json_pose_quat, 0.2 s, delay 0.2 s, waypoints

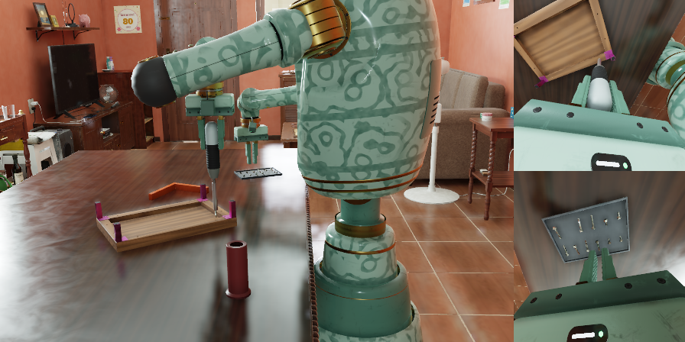R 461 -417 46, -1 1 -100, 76 64 0, 10. L 344 119 220, 0 -1 -100, -95 -30 0, 32. Base. Camera -227 1250 483, 36 -90 -26, -93 -37 -3
{"right": {"position": [0.461, -0.417, 0.046], "rotation": [0.005, -0.422, -0.907, -0.001], "gripper": 0.010}, "left": {"position": [0.344, 0.119, 0.220], "rotation": [0.005, 0.805, -0.593, 0.006], "gripper": 0.032}, "base": [0.000, 0.000, 0.000]}

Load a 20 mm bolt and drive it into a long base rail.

{"right": {"rotation": [0.008, -0.423, -0.906, -0.006]}, "left": {"position": [0.343, 0.122, 0.214], "gripper": 0.022}}
